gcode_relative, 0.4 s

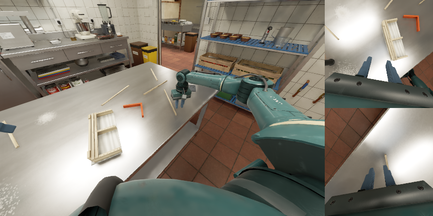R 549 -350 52, 0 0 -100, 18 98 0, 26. L 446 296 281, 38 -18 -91, -42 -91 1, 41. Base. Head -24 42. Camera 106 -34 516, 68 -30 -67, -40 -91 0

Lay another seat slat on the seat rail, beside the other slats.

T1 G91 G1 X-3.3 Y24.4 Z-26.5
